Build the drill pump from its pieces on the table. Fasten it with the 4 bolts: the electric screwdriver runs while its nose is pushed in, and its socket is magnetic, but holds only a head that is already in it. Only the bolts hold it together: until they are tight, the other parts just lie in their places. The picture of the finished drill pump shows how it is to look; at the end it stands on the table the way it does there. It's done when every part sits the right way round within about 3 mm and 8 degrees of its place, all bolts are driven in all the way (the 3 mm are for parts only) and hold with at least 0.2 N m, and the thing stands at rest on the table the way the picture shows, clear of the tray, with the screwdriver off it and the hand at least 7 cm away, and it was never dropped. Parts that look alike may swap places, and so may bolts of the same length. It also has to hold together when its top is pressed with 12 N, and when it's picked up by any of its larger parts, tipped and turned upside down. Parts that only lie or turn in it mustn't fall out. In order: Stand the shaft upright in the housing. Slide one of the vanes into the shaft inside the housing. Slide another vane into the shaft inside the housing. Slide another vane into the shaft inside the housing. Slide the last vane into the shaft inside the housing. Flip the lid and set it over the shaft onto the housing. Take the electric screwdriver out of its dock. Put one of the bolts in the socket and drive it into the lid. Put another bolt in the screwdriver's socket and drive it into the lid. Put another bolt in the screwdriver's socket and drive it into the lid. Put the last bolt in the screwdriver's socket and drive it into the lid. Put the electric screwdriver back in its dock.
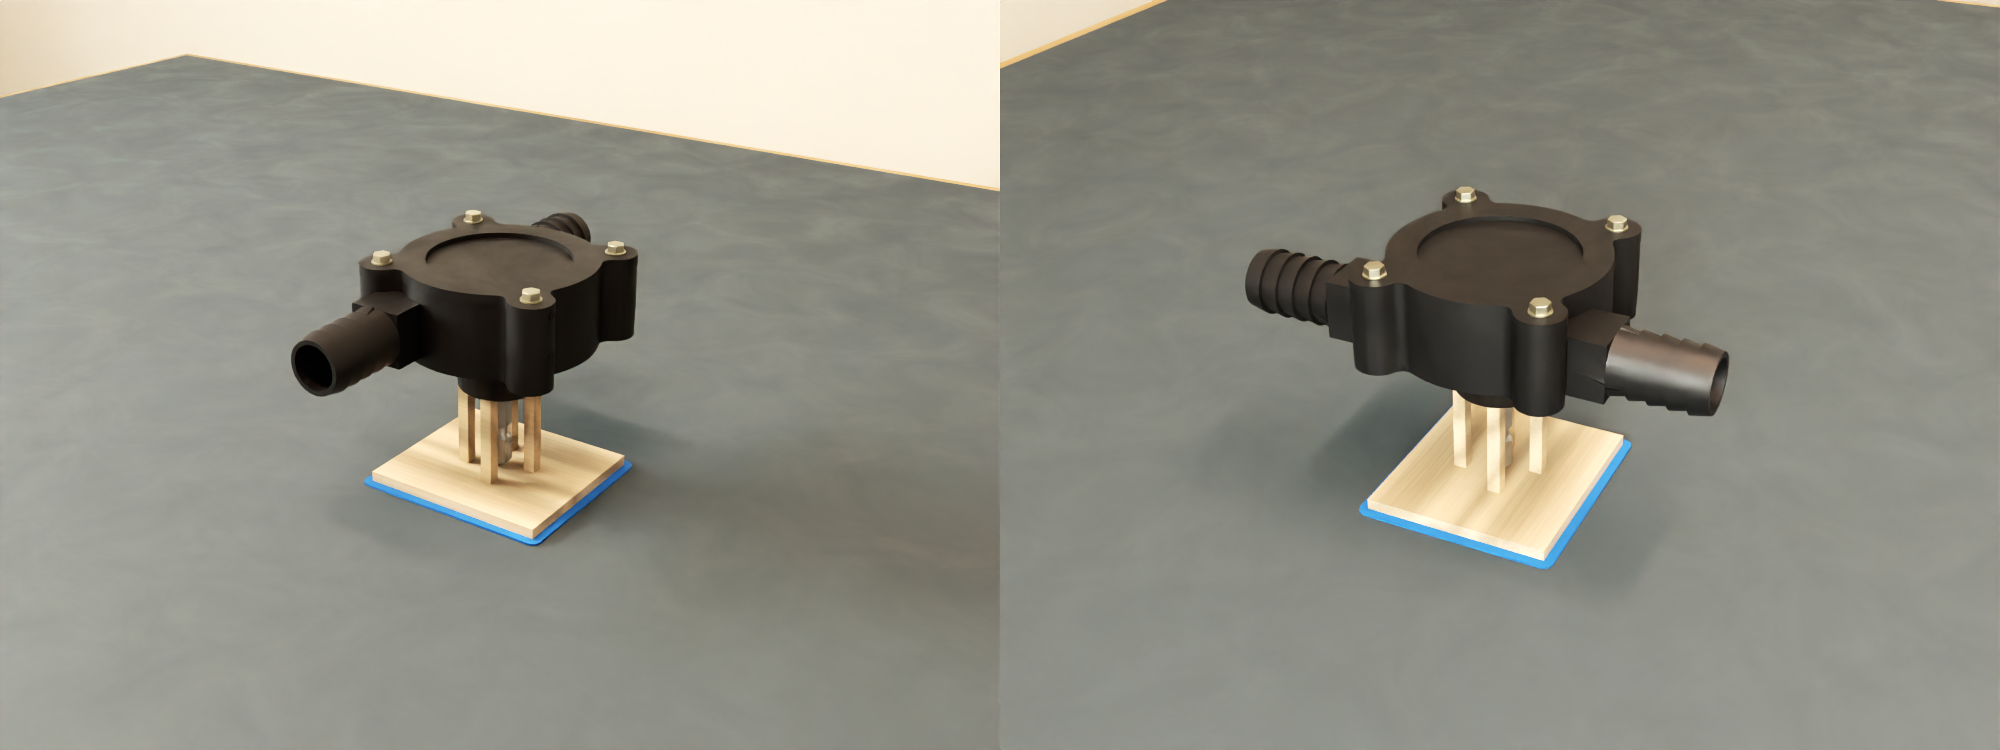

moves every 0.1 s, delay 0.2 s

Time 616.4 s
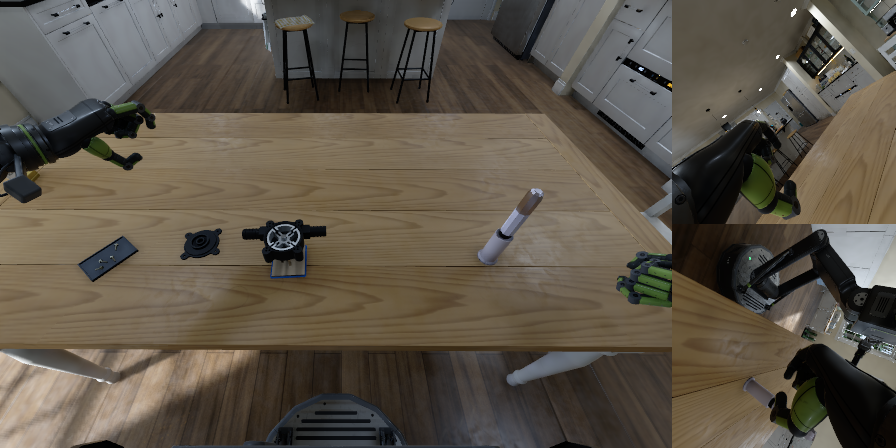C550 R632612317456554572431530434010t518529606i518565608m506543574r490541566l479539559e634552240 L411577364535572560454569444033t516486609i516420610m506456574r490460566l478461560e367551250 E500550

L500524502496483499500
L498526500493484500500
L497528499491485500500
L498529499489486501500
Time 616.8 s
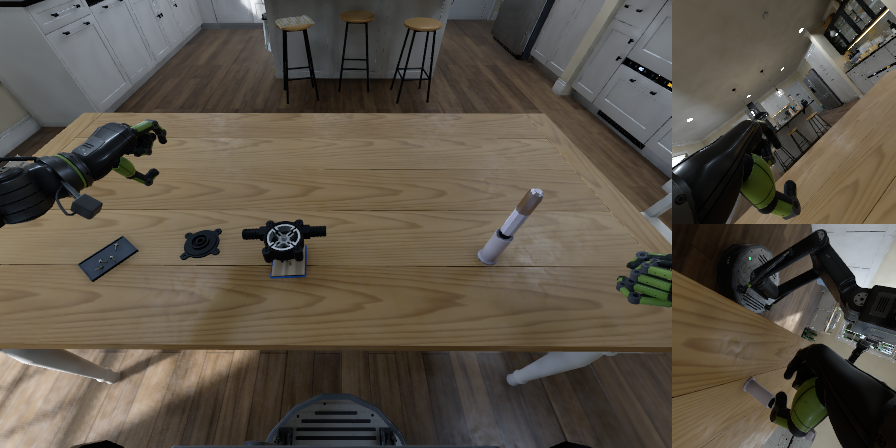C550 R632612317456554572431530434010t518529606i518565608m506543574r490541566l479539559e634552240 L410588365522575563472566431033t516486609i516420610m506456574r490460566l478461560e367554250 E500550

L498530498487487502500
L498531497486489502500
L496532495485491502500
L496532494484493503500e504494516
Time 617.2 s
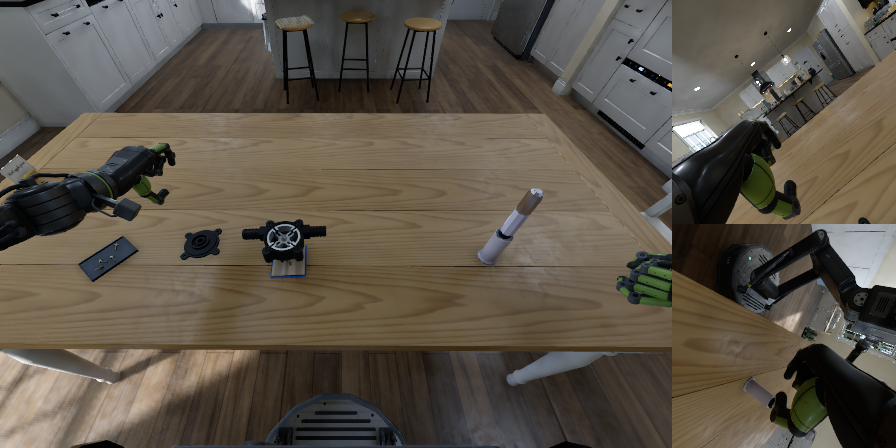C550 R632612317456554572431530434010t518529606i518565608m506543574r490541566l479539559e634552240 L409602364509586550486551415033t516486609i516420610m506456574r490460566l478461560e368554254 E500550

Re500502499 L497533494483495503500
L497534494483496502500e506495520
Re500503499 L497537492482497502500
L498532494484498502500e509493523
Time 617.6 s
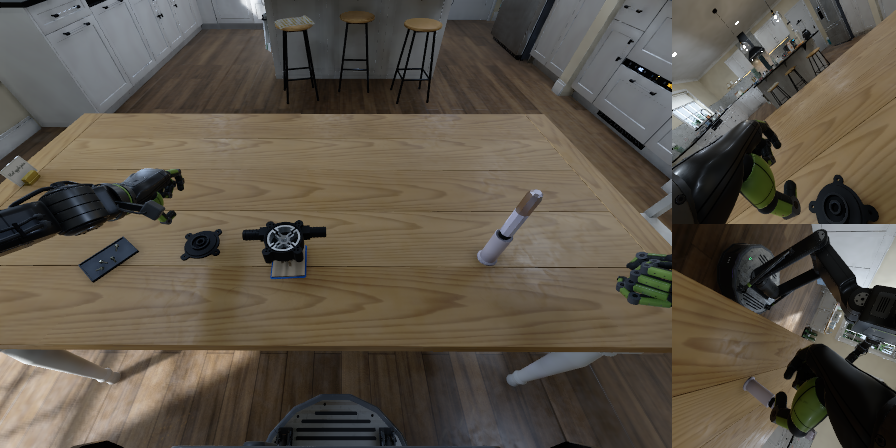C550 R632613317455554571431530434010t518529606i518565608m506543574r490541566l479539559e634552240 L407619361503596527492527404033t516486609i516420610m506456574r490460566l478461560e370553261 E500550

Re500504499 L500536494484500502500
L500526498488500501500e510498522
Re500505499 L500525496490500500500
L500511499495500500500
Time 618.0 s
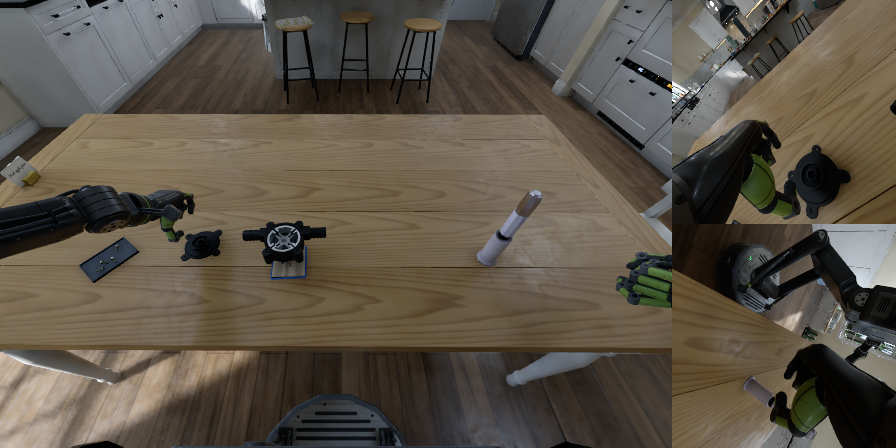C550 R632612317456554571431530434010t518529606i518565608m506543574r490541566l479539559e634552240 L407633358500600504493504400033t516486609i516420610m506456574r490460566l478461560e373553270 E500550

L499507498
hold
hold
hold
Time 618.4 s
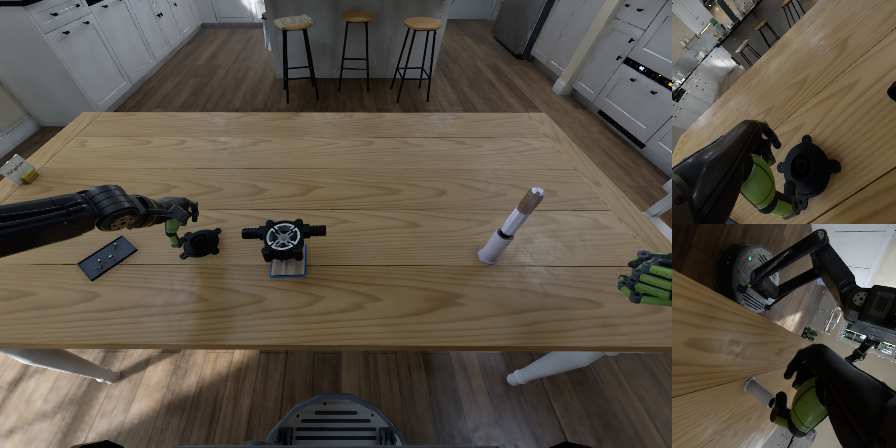C550 R632611317456554572431530434010t518529606i518565608m506543574r490541566l479539559e634552240 L407636357500600500493500400033t516486609i516420610m506456574r490460566l478461560e374553272 E500550

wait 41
L501502499
L503508498
L504513498
L504516499
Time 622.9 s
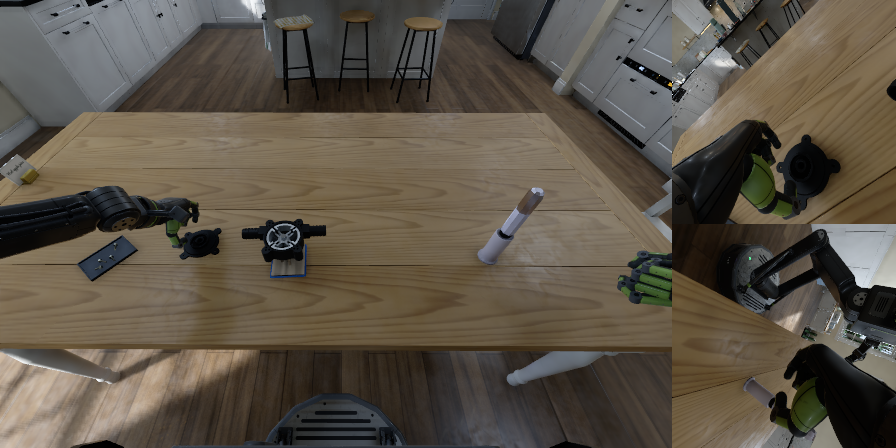C550 R632611317456554571431530434010t518529606i518565608m506543574r490541566l479539559e634552240 L408637357500600500493500400033t516486609i516420610m506456574r490460566l478461560e375553273 E500550

L503515500501501500500
L501512500
L500506500
hold
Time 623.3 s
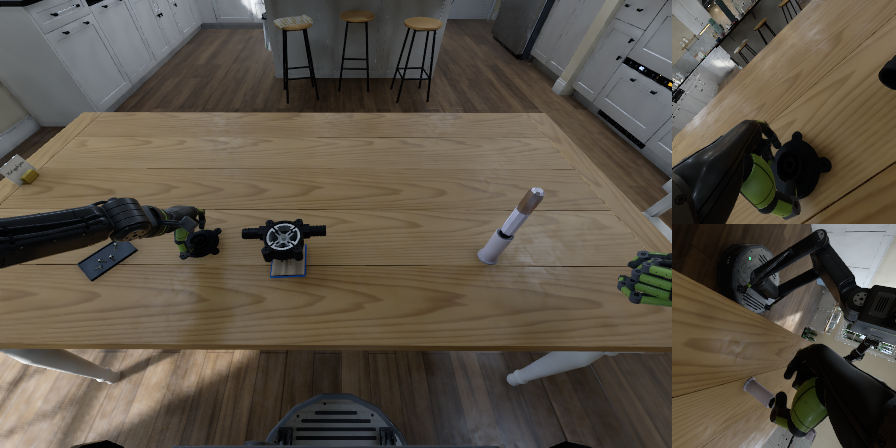C550 R632611317456554571431530434010t518529606i518565608m506543574r490541566l479539559e634552240 L409644357500600500493500400033t516486609i516420610m506456574r490460566l478461560e376556275 E500550

L499500499
hold
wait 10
L500501499
L500503499
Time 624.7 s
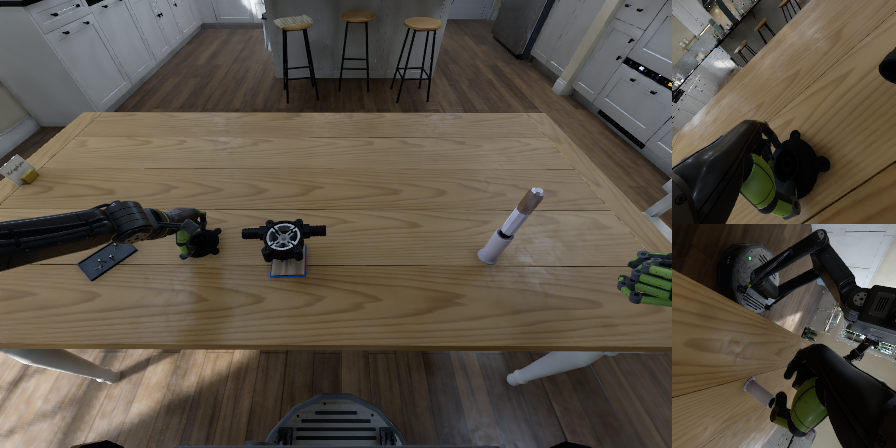C550 R632611317456554571431530434010t518529606i518565608m506543574r490541566l479539559e634552240 L409645357500600501493501400033t516486609i516420610m506456574r490460566l478461560e376557275 E500550

L500504499499499500500
L500504499
L500503499
hold
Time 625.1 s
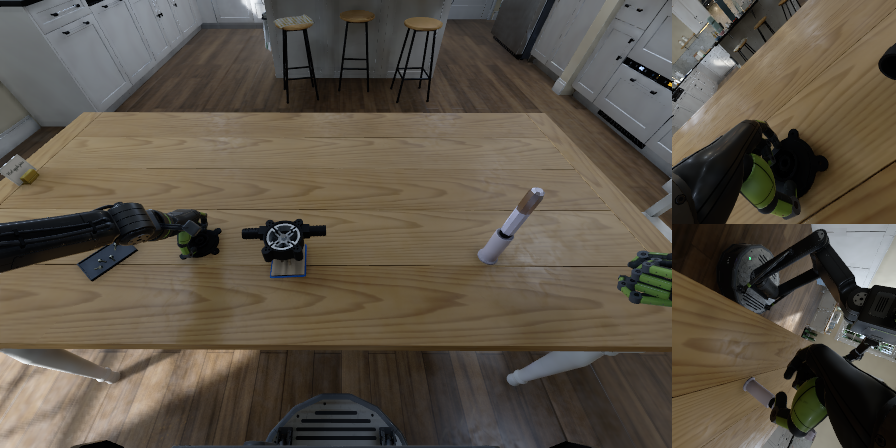C550 R632611317456554571431530434010t518529606i518565608m506543574r490541566l479539559e634552240 L409647357500600500493500400033t516486609i516420610m506456574r490460566l478461560e377558276 E500550

hold
hold
Li500499500
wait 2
Lt499500500
L499501499
Lt500496498i500503499
Lt501493499i500502500
Lt501495499i501505499m500500498r500500499l501500499
Lt500493499i501508498m500500497r500500497l501500497
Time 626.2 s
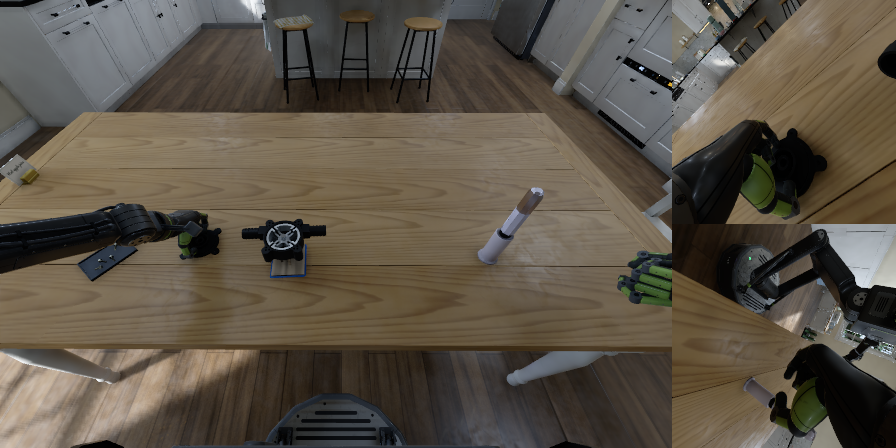C550 R632611317456554572431530434010t518529606i518565608m506543574r490541566l479539559e634552240 L409647357500600500493500400030t515484608i516421609m506456574r490460566l478461560e376558276 E500550

Lt500492498i501509497m500500497
Li501508498m500500497r500500497l501500497
Lt501490497i501510497m500500497r500500497l501499497
Lm500500497
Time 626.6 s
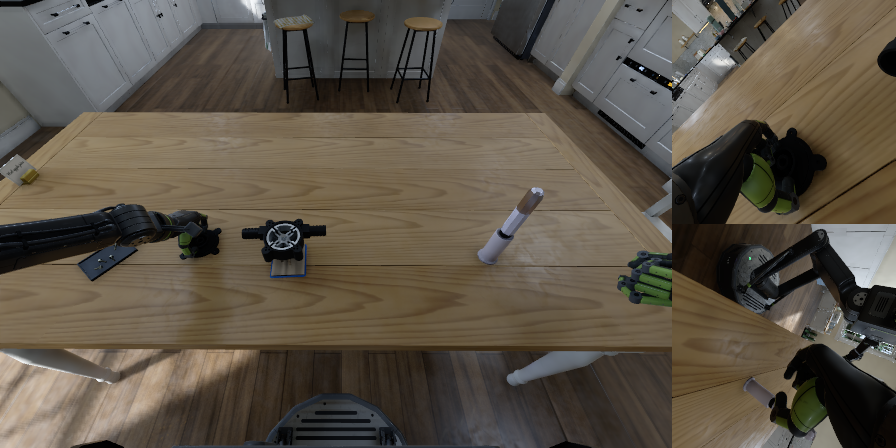C550 R632611317456554571431530434010t518529606i518565608m506543574r490541566l479539559e634552240 L409647357500600500493500400026t516481607i516424608m506456571r490460563l479461557e377558276 E500550

L499500500m500500497r500500497l500500498
Lm500500497r500500497l500500498
L500501499m500500497l500500498
Lm500500497r500499498l500499498
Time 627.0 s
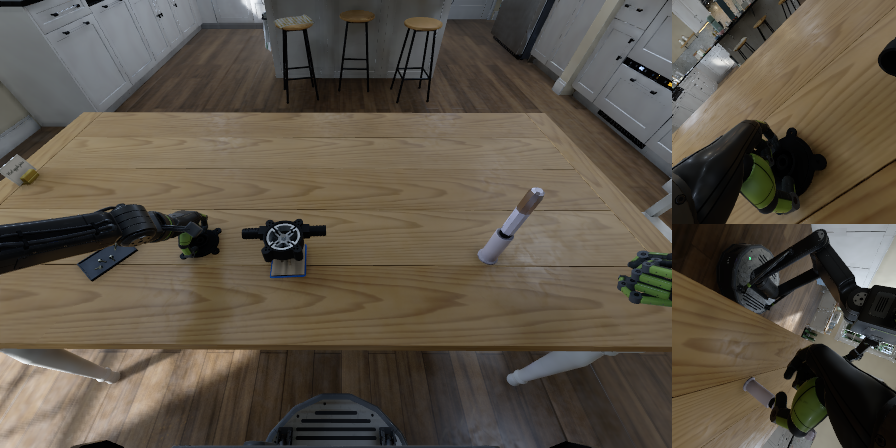C550 R632611317456554572431530434010t518529606i518565608m506543574r490541566l479539559e634552240 L409647357500600500493500400025t516481607i516425608m506456567r490460559l479461554e377558276 E500550

Lm500500497
Lm500499498r500499499
Lr499499499l500499499
Lm500499499
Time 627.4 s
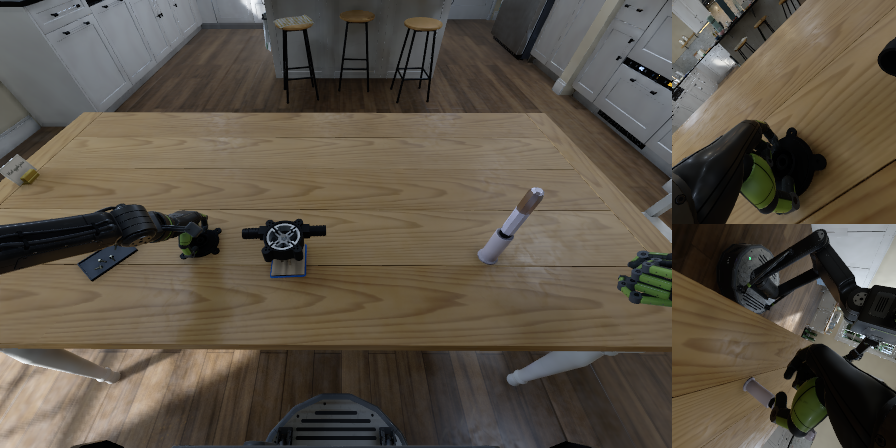C550 R632611317456554572431530434010t518529606i518565608m506543574r490541566l479539559e634552240 L409647357500600500493500400026t516481607i516425608m506455563r490458557l479459551e377558276 E500550

Lr500499499
Lr500499499l499499500e495534482
hold
Li501510497
hold
Lt501491498i501509498
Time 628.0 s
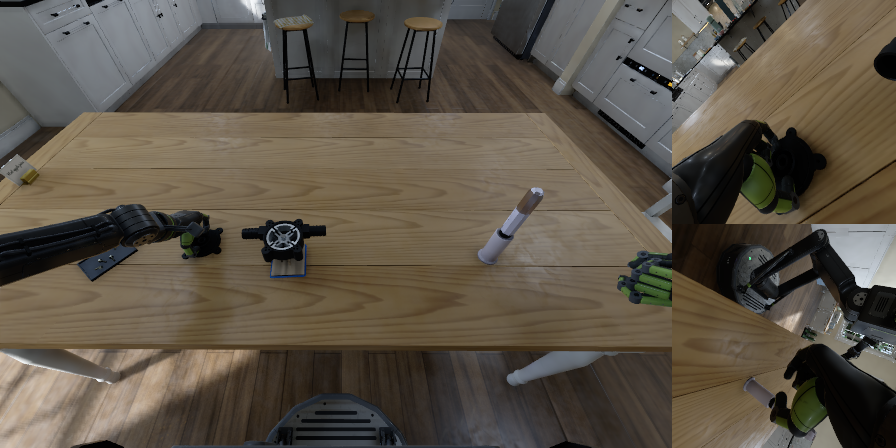C550 R632611317456554571431530434010t518529606i518565608m506543574r490540566l479539559e634552240 L410647357500600499493499400025t516480606i516426607m506455562r490457556l478458551e375567272 E500550

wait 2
L499500500t501490498i502509498
hold
Li501508498
L499496500
L499491500i501509497
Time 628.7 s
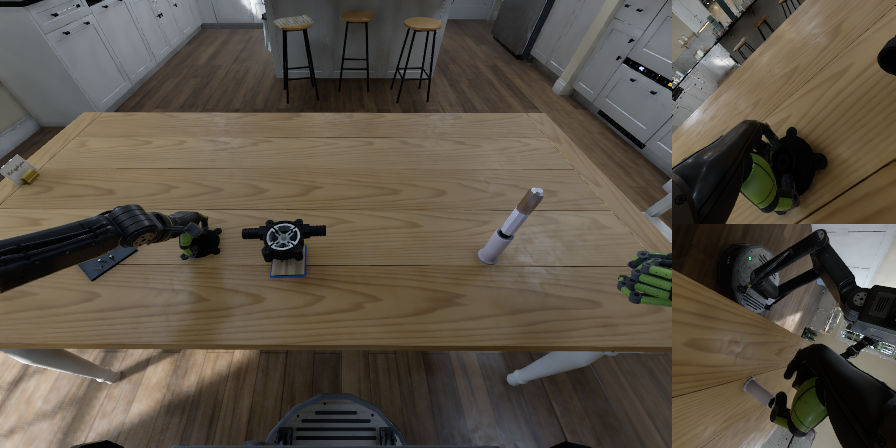C550 R632611317456554572431530434010t518529606i518565608m506543574r490540566l479539559e634552240 L409647357500600500494500400021t517478607i517428607m506455562r490457556l478458551e375567272 E500550

L499486500
L499485499
L499489499
L499495499
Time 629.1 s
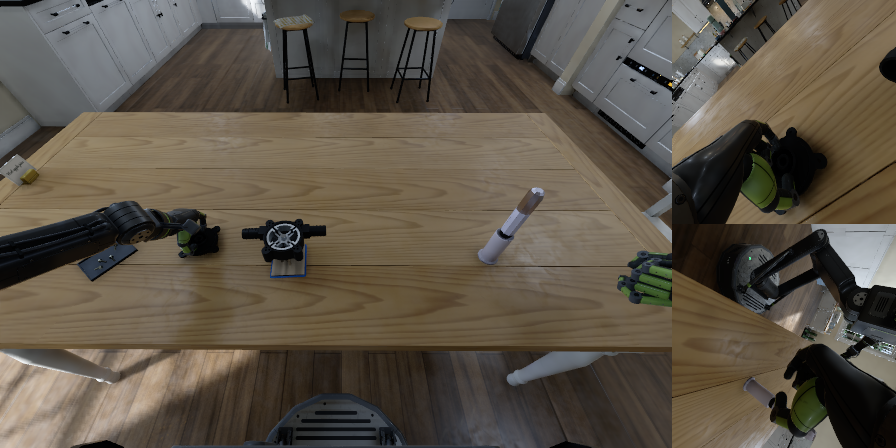C550 R632611317456554571431530434010t518529606i518565608m506543574r490540566l479539559e634552240 L409644357500600500494500400021t517478607i517428607m506455562r490457556l478458551e375565270 E500550

hold
Lt500491497
hold
hold
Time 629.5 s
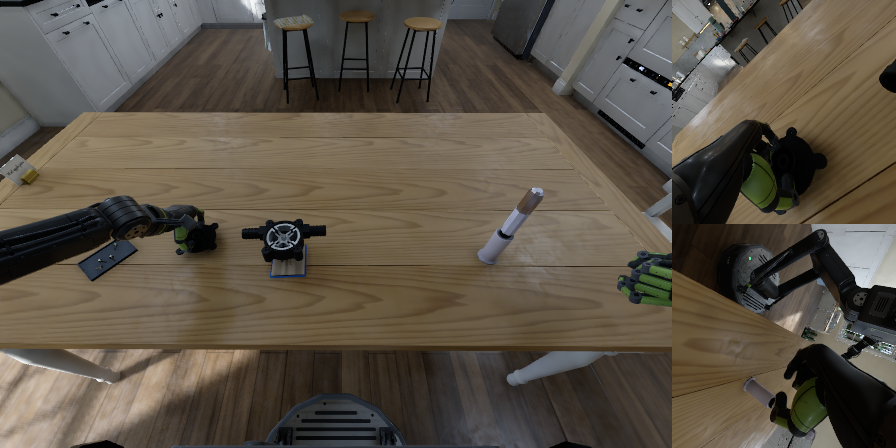C550 R632611317456554571431530434010t518529606i518565608m506543574r490540566l479539559e634552240 L409642357500600500493500400021t517478607i517428607m506455562r490457556l478458551e374564270 E500550

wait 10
Lt501491497
hold
hold
hold
hold
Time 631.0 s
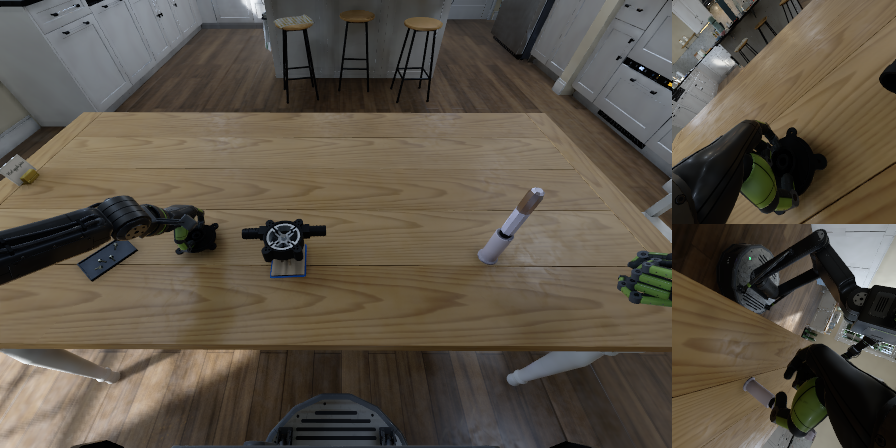C550 R632611317456554571431530434010t518529606i518565608m506543574r490540566l479539559e634552240 L409642357500600500493500400021t516478606i517428607m506455562r490457556l478458551e374564270 E500550

hold
hold
hold
hold
hold
hold
hold
hold
hold
hold
hold
hold
hold
Lt501491498
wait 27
Ri499500501
Rt500496506i498506508
Rt500483515i497519516
Rt501470517i498533515
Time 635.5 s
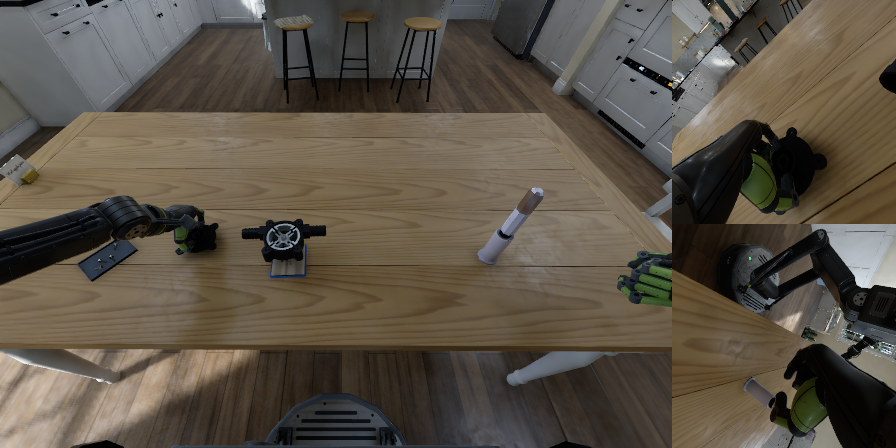C550 R632611317456554571431530434010t518529607i517566609m506543574r490540566l479539559e634552240 L409642357500600500493500400021t516478606i517428607m506455562r490457556l478458551e374564270 E500550

Rt499468511i500532507
Rt498475502
Rt497488498i501507498
Rt498494498
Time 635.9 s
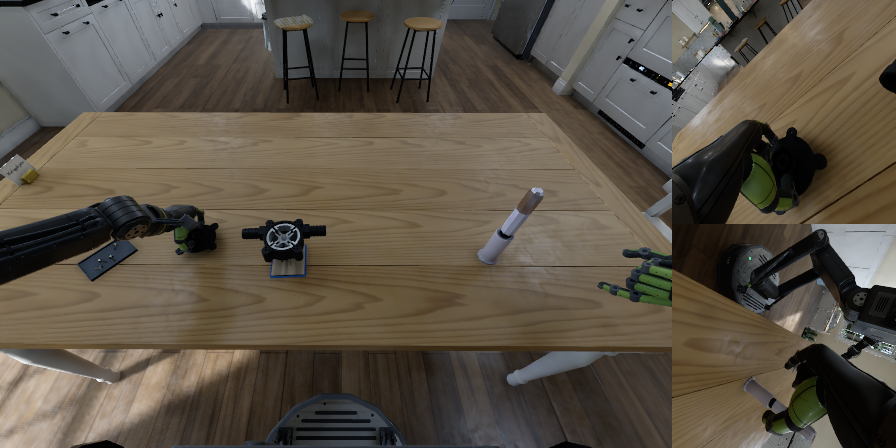C550 R632611317456554571431530434062t518496625i515602625m506543574r490540566l479539559e634552240 L409642357500600500493500400021t516478606i517428607m506455562r490457556l478458551e374564270 E500550

hold
Rt499499500
hold
hold
hold
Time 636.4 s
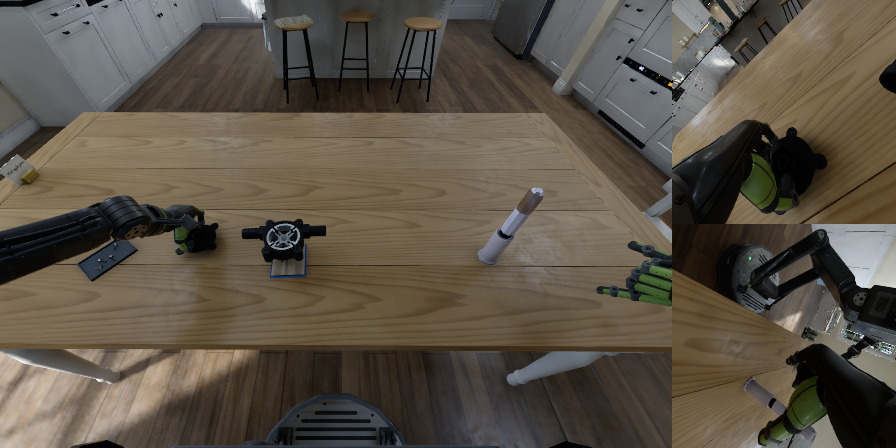C550 R632611317456554571431530434071t515487623i516603625m506543574r490540566l479539559e634552240 L409642357500600500493500400021t516478606i517428607m506455562r490457556l478458551e374564270 E500550

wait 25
Lt502491498
hold
hold
hold
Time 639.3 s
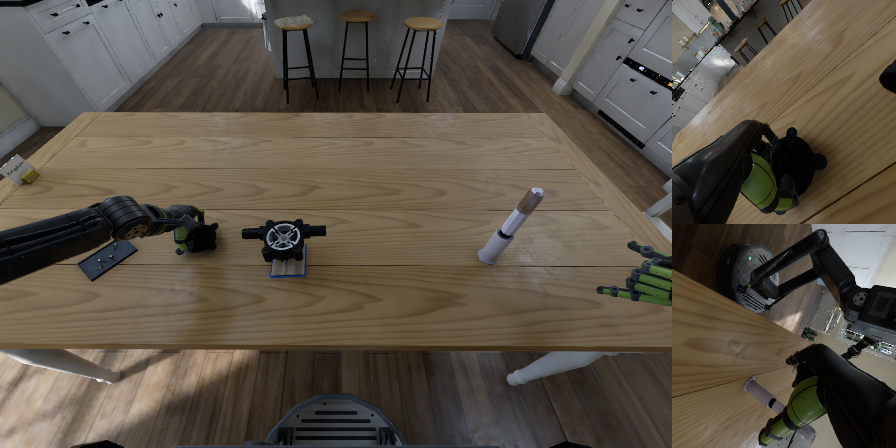C550 R632611317456554571431530434070t515488623i516603625m506543574r490540566l479539559e634552240 L409642357500600500493500400021t517478607i517428607m506455562r490457556l478458551e374564270 E500550

hold
hold
Lt500491498
hold
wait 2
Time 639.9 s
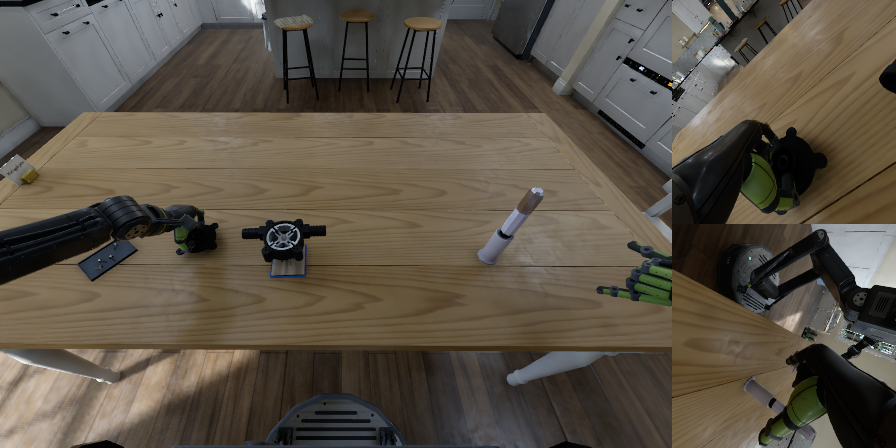C550 R632611317456554571431530434070t515488623i516603625m506543574r490540566l479539559e634552240 L409642357500600500493500400021t517478607i517428607m506455562r490457556l478458551e374564270 E500550

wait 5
Lt501491497
hold
hold
hold
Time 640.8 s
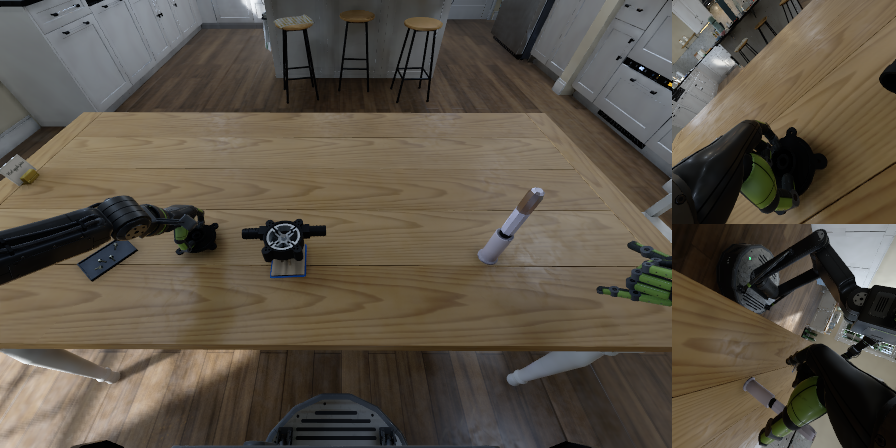C550 R632611317456554571431530434070t515488623i516603625m506543574r490540566l479539559e634552240 L409642357500600500493500400022t517478606i517428607m506455562r490457556l478458551e374564270 E500550

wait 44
Lt500491498
hold
hold
hold
hold
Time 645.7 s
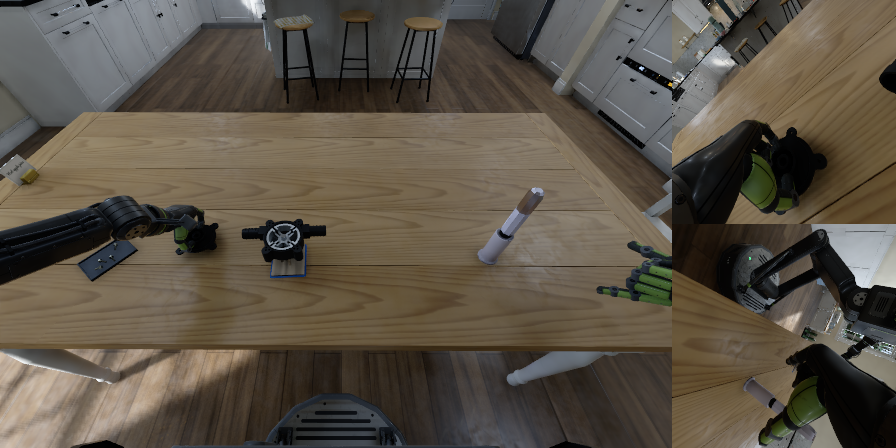C550 R632611317456554571431530434070t515488623i516603625m506543574r490540566l479539559e634552240 L409642357500600500493500400021t516478607i517428607m506455562r490457556l478458551e374564270 E500550

hold
hold
hold
hold
hold
hold
hold
hold
hold
hold
hold
hold
hold
Lt501491498
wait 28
Lt502491497
hold
hold
hold
